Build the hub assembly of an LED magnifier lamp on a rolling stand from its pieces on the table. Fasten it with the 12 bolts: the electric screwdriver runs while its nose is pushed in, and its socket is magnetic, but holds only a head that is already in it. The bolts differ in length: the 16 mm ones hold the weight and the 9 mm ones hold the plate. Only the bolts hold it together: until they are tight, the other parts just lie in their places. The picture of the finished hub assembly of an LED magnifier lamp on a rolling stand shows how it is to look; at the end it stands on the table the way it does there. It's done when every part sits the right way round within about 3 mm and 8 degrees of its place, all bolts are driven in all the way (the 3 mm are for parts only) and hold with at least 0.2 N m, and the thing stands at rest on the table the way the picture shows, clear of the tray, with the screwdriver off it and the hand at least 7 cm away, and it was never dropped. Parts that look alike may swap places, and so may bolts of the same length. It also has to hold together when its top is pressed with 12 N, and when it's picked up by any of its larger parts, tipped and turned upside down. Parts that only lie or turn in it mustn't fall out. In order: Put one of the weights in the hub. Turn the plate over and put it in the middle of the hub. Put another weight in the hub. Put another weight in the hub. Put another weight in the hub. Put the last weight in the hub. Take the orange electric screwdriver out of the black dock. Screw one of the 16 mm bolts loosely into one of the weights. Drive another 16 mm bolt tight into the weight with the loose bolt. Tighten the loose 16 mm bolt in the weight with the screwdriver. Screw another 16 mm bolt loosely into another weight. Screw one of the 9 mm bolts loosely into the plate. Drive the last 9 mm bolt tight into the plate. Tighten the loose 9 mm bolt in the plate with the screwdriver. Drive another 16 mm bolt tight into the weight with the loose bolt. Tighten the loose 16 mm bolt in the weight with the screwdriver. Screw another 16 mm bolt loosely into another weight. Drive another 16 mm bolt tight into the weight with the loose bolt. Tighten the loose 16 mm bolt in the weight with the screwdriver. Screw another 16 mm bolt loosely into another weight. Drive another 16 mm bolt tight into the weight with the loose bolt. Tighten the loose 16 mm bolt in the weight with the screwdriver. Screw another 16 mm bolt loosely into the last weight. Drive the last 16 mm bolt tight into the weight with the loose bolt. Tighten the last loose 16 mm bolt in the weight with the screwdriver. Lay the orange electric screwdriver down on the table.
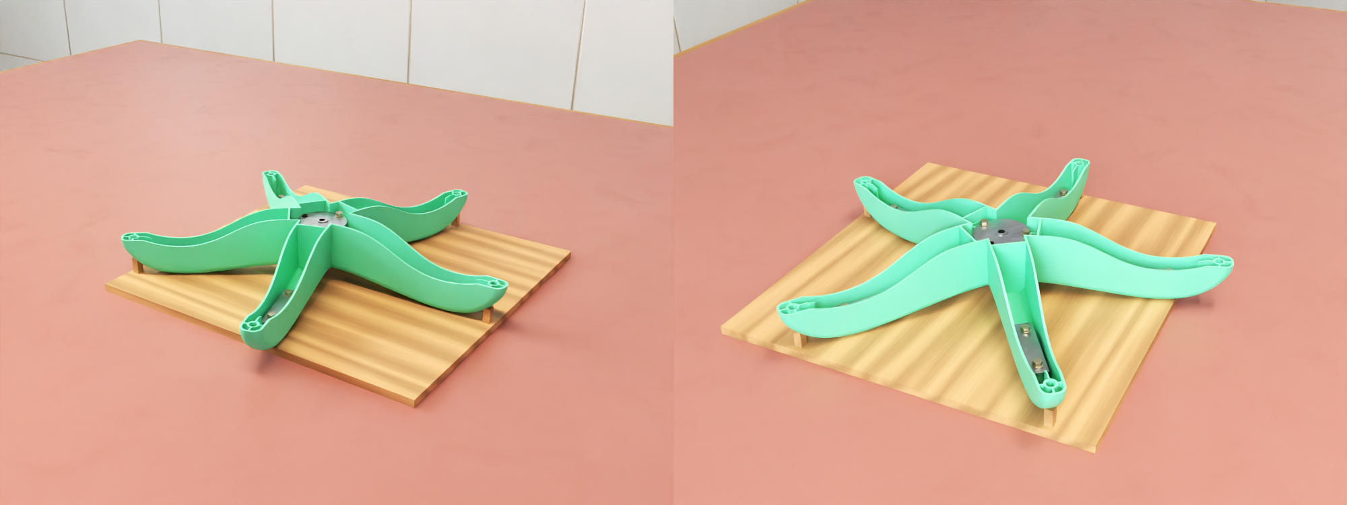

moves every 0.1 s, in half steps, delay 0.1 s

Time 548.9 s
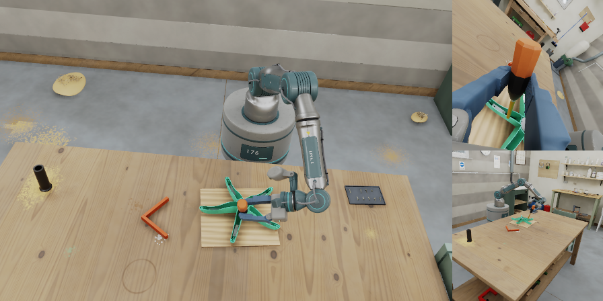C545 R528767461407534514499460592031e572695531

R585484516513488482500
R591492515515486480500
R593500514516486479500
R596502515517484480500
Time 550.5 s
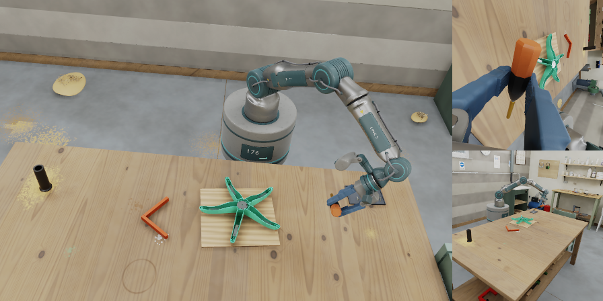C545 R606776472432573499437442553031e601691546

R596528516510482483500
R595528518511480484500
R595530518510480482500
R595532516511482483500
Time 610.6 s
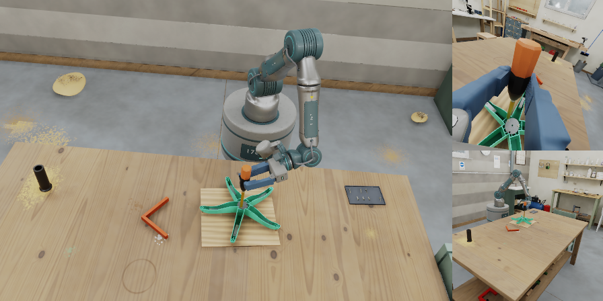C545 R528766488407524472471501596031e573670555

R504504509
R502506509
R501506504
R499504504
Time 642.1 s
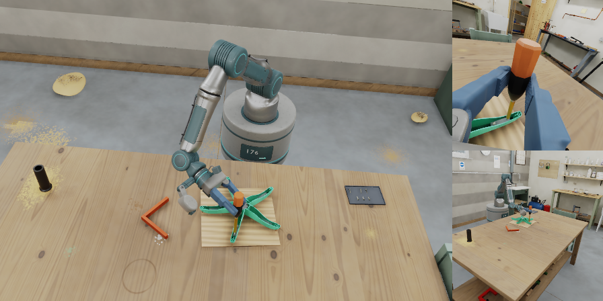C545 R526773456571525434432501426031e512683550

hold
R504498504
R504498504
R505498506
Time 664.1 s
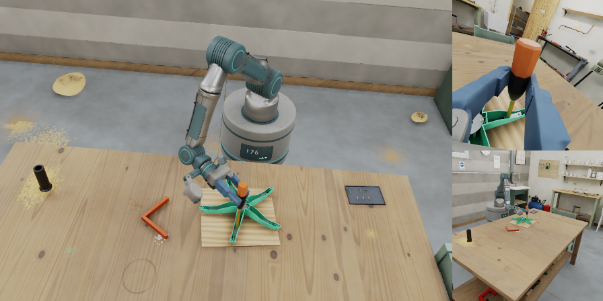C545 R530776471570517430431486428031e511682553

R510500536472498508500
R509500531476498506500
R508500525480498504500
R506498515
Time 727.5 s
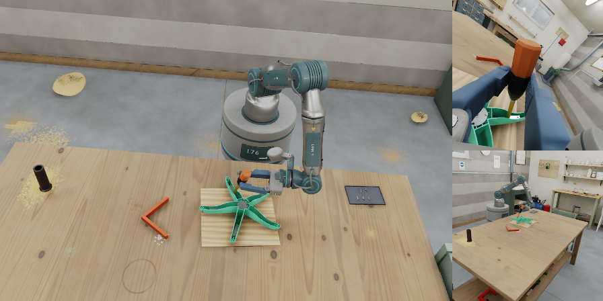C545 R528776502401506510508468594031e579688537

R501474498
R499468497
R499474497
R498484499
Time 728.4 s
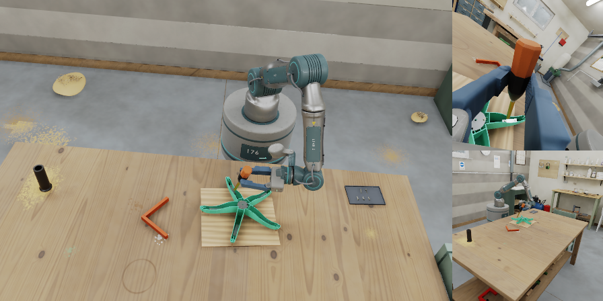C545 R529771501401507510508467594031e578684540

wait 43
R499494502
R504482500502500497500
R513470498502500492500
R526466495502498485500
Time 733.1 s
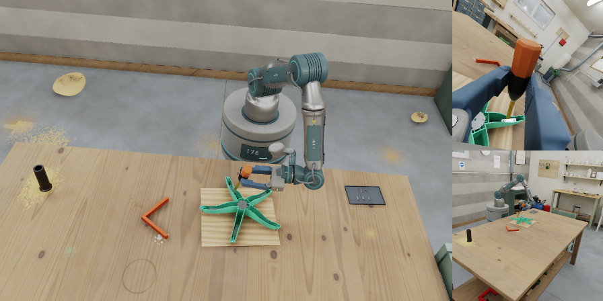C545 R529769501401508511507466594031e578684541

R537468492504496479500
R551474488507494472500
R559480486509492468500
R564488481510490467500
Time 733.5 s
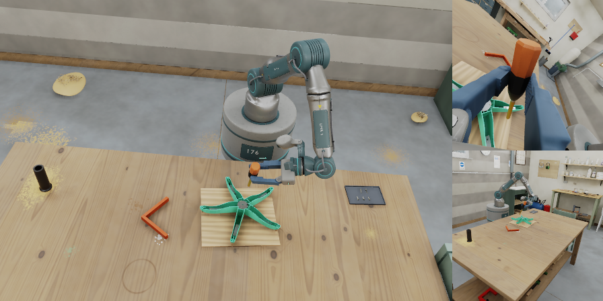C545 R538764498403524508498461592031e579676549

R565494480512488468500
R567500476512486468500
R571506475514484469500
R575510474515482469500
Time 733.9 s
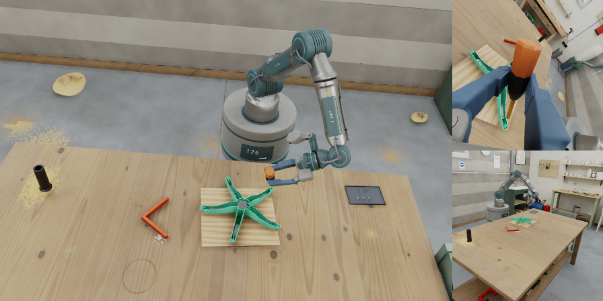C545 R552764494411546503480455587031e581671556

R580516474514480471500
R580518473514478470500
R579522475515478471500
R580522475514476473500
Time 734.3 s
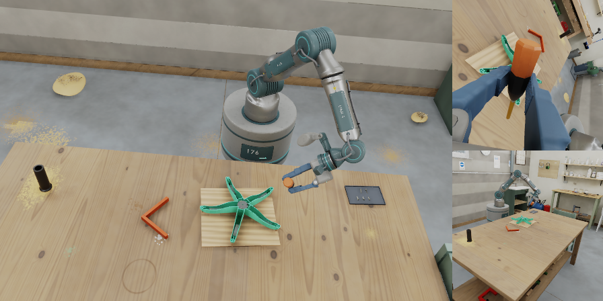C545 R569767488422563497459452578031e584670558

R585524473512476474500
R593524472512474476500
R595526472512472475500
R598530474511472477500
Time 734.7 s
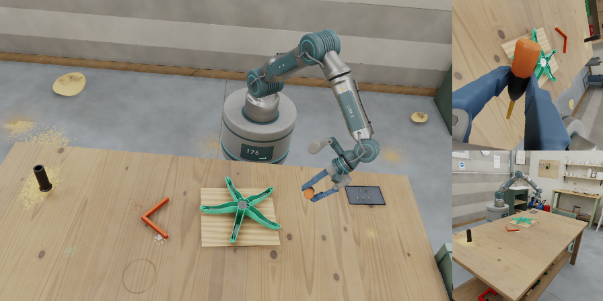C545 R588773482435576492438454563031e588672557

R596532476511472476500
R596534479511472477500
R596532482510472479500
R597532484507472480500
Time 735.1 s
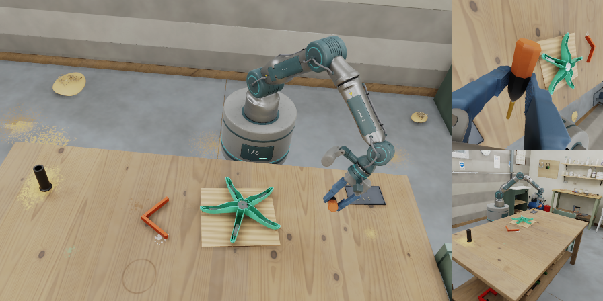C545 R608780477450586487420460546031e594677555

R599532486506472481500
R600534487506472480500
R599534488505474481500
R591534488505474484500
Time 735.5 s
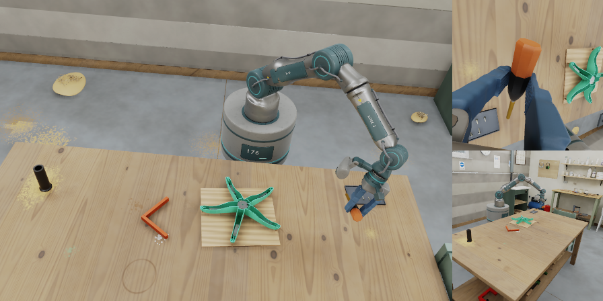C545 R629787474465592483408470526031e600683553

R581534491504476484500
R566534492503480487500
R554532496502486489500
R536534498501490494500
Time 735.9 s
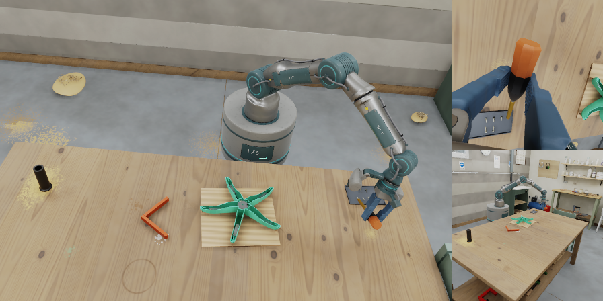C545 R643794472475595482403477512031e606690551

R522530501499494496500
R508516501
hold
R496496502500500498500
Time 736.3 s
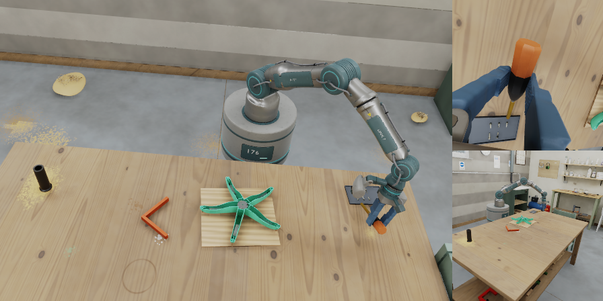C545 R649800471479596481402480507031e609694549

hold
hold
hold
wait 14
R499498510
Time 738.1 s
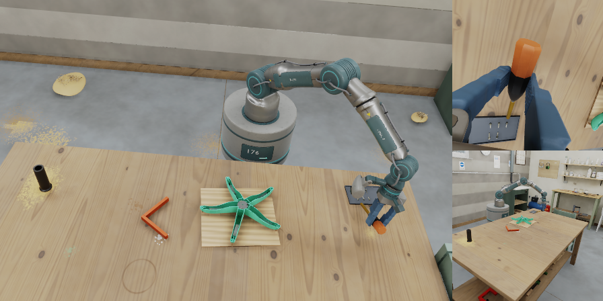C545 R649800471479596481402480507031e609694549

R498500524
R499502530
R499504528
R500504522
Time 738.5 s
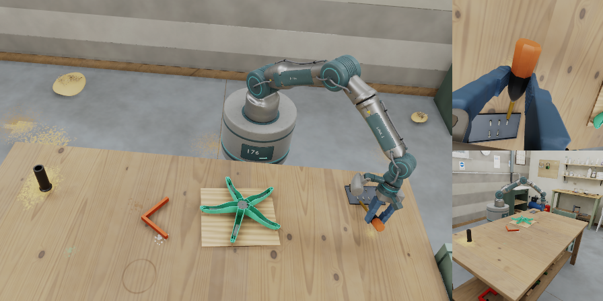C545 R649801475479596481402480507031e609692551

R500504516
R499502512
R497500510502500500500
R497498508
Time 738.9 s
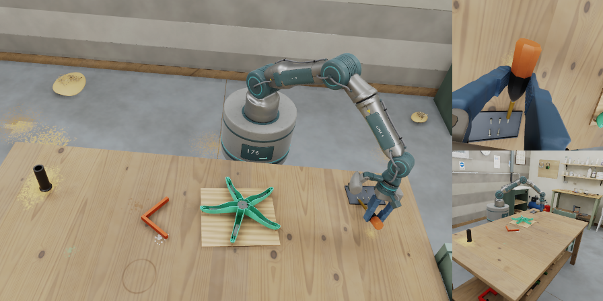C545 R649803478479596481402480507031e609691552

R497498508
R497498510
R497496512
R498494520
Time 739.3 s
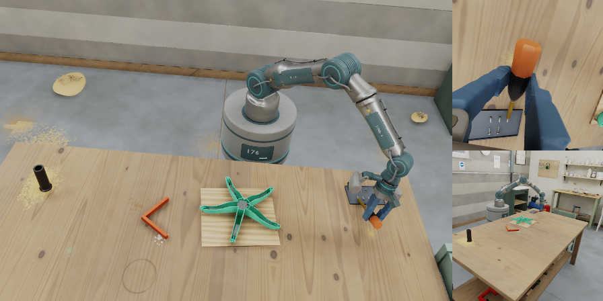C545 R649804480479596482402480507031e609691552

R499494532
R498494542
R497494547
R496496539
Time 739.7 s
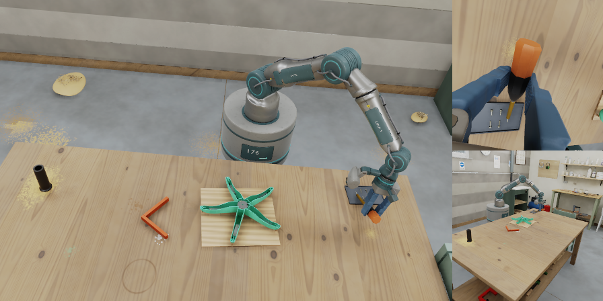C545 R649804486479596481402480507031e609687555

R498496524
R499496510
R498494502
R499492494502500500500
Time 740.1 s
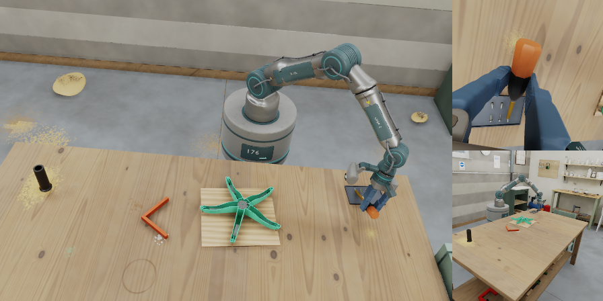C545 R649804490479596482402480507031e609685558

R501492486506500499500
R500494478508500499500
R499494474508500499500
R499494474508500499500
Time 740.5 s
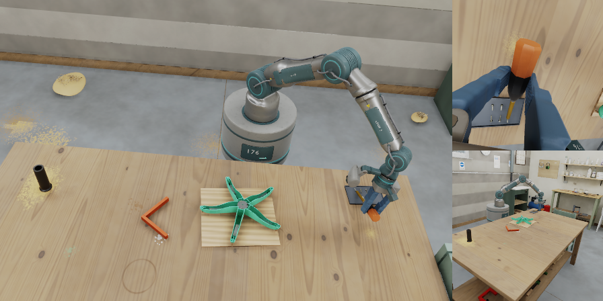C545 R649803487479597486402480506031e609687556

R500498480508500499500
R498502484508500499500
R497504490508500499500
R497502494506500499500
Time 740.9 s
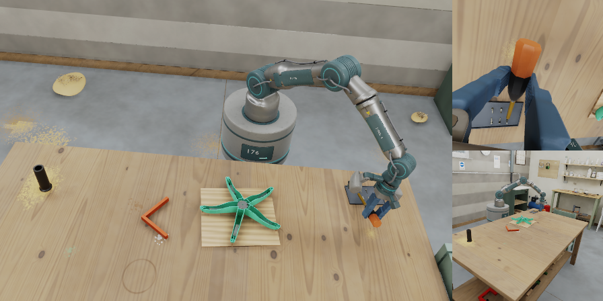C545 R649804482479597492402480505031e609692551

hold
hold
hold
hold
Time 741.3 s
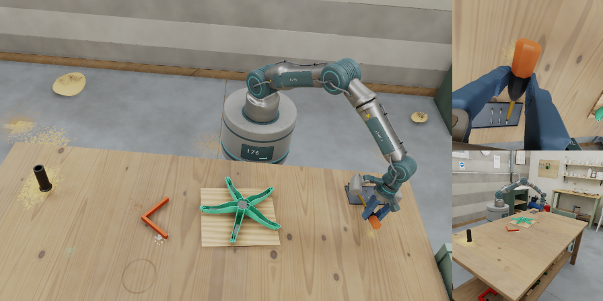C545 R649805482479598494402479504031e609694549

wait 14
R499496506
R502500516
R503502526
R499504526
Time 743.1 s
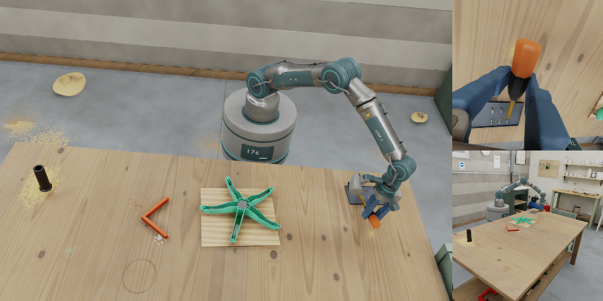C545 R649805483479598494402480504031e609693550

R496506522502500500500
R496506517
R497504514
R497500510
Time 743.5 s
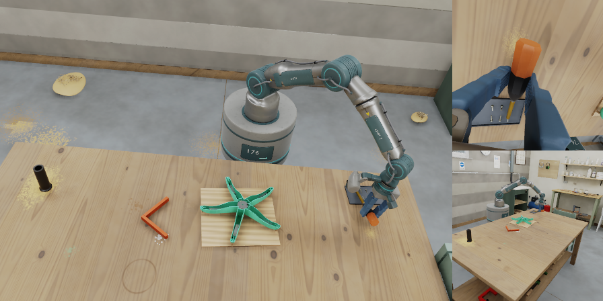C545 R649807487479598495402479504031e610692551

R497498508
R497498506
R499498506
R499496508
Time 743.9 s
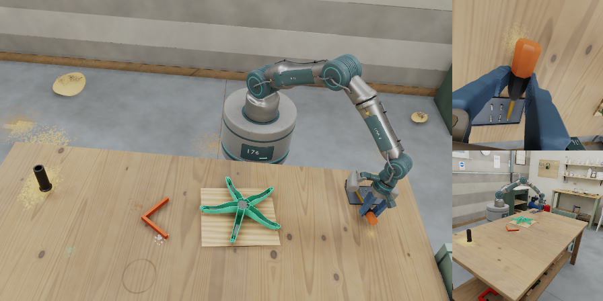C545 R649808489479598495402479504031e610692552

R497496510
R497496512
R499496512
R499496510
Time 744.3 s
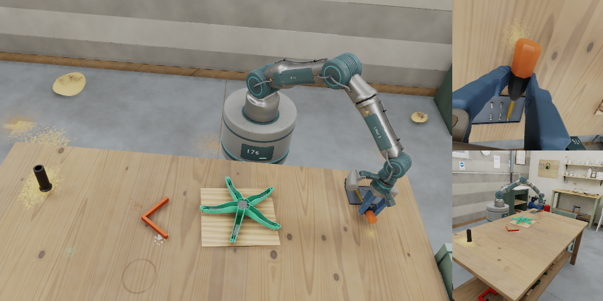C545 R649808490479598495402479504031e610691553

R499496508
R499496506
R499496506
hold
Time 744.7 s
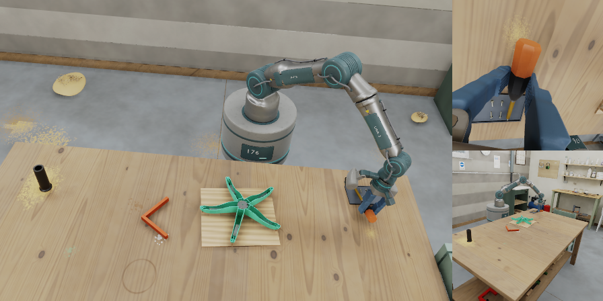C545 R649808491479598495402479504031e610690553

hold
R498496502
R498492498
R498488496
R497482494498500498500
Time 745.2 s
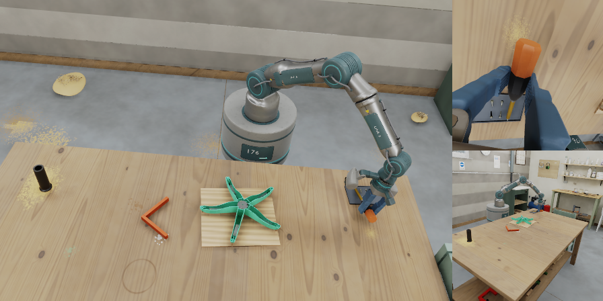C545 R649808491479598495402479504031e610690553

R498478496
R498476498
hold
R500492500
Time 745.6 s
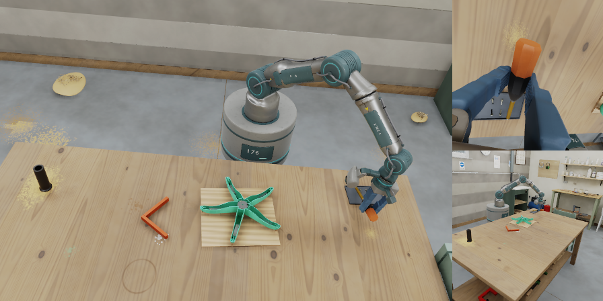C545 R649805490480598494402480504031e609689554

hold
hold
R498494502500500500500
hold
hold
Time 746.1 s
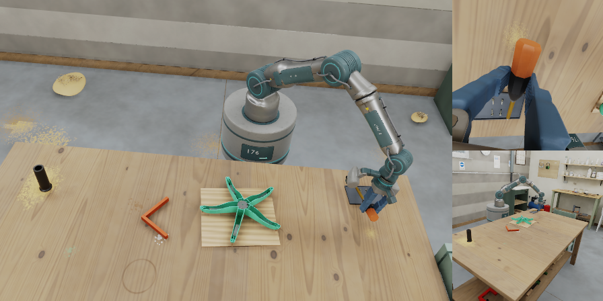C545 R649805490480598494402480504031e609689554

hold
hold
hold
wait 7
R488484501500504502500
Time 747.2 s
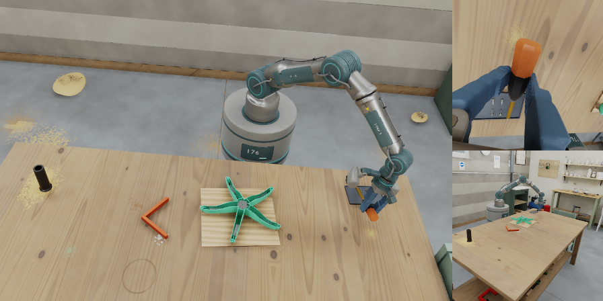C545 R649804490479598494402480504031e609689554

R474470503498508504500
R450460502497514506500
R428462502495520511500
R409464503494526515500
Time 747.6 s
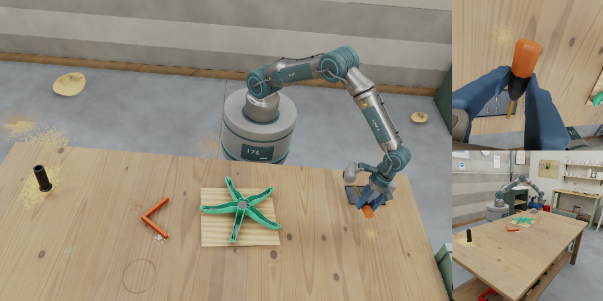C545 R642799490475597494404476512031e607686555

R402466509494528518500
R398464513492528517500
R399462515491528518500
R400460514490530519500
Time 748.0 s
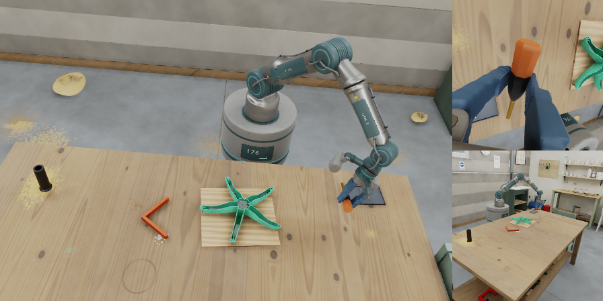C545 R625794491465594495410468529031e599679557

R399460515489530520500
R397460518488530520500
R400458523486528520500
R401456526486528519500
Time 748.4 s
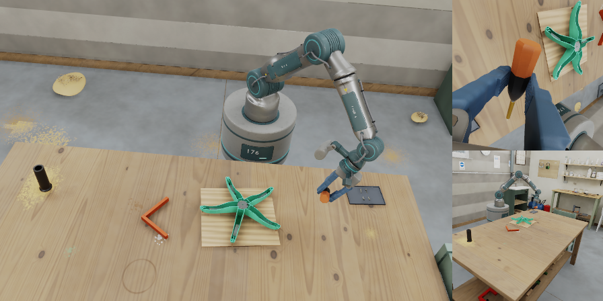C545 R601786494451587496425460552031e592672560

R405458530484528519500
R406458531484528521500
R408458530482528522500
R410458529482528521500
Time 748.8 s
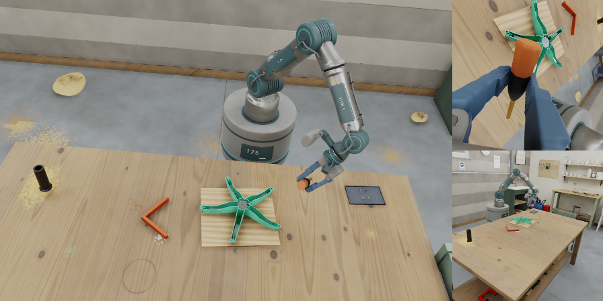C545 R582778500439579498443458570031e585666564

R408460531480526522500
R411464531480524522500
R415468532479522522500
R419470533479522525500
